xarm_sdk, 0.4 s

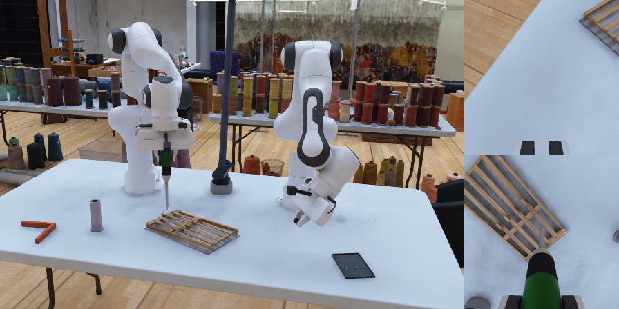R 435 -101 284, 1 1 -100, 39 -92 0, 32. L 531 384 138, 32 -56 -77, -88 -47 -2, 12. Camera 1976 465 808, -93 -20 -30, -21 98 2
right.set_servo_cartesian([435.0, -101.2, 284.4, -180.0, -0.8, 23.0])
right.set_gripper_position(345)
left.set_servo_cartesian([530.8, 384.0, 138.3, -178.2, -39.8, -62.8])
left.set_gripper_position(123)

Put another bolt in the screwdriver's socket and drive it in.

right.set_servo_cartesian([411.4, -155.2, 241.8, -179.9, -0.3, 23.0])
right.set_gripper_position(4)
left.set_servo_cartesian([535.4, 461.5, 115.7, -178.5, -22.2, -63.7])
